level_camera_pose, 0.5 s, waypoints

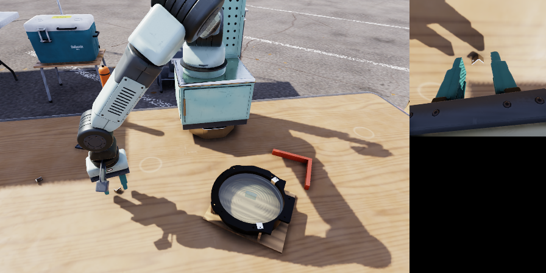R -245 554 468, -5 99 13, -93 0 -38, 40. Camera 591, 1 62 79, 100 -2 0
R439638367495599513407500462040

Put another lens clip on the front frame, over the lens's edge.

R439644368495599513407500464031
